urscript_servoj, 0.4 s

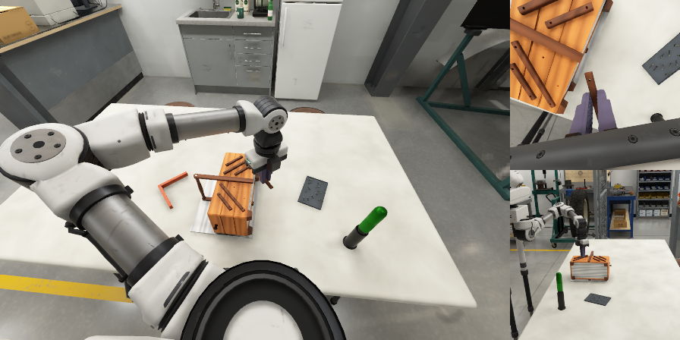R joints -67 107 87 127 75 82 -97, 621 12 221, 0 0 -100, 62 -79 0, 9. Torso joints 659. Base. Head 5 49. Camera 248 7 688, 65 6 -76, 9 -100 0
servoj([-1.1622, 1.8613, 1.5251, 2.2101, 1.3114, 1.4336, -1.6995])
rq_move(234)
set_torso([0.659])
set_base([0.000, 0.000, 0.0000])
set_head([0.0943, 0.8568])

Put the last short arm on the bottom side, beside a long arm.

servoj([-1.3324, 1.8439, 1.5361, 2.2229, 1.3322, 1.4304, -1.6358])
rq_move(240)
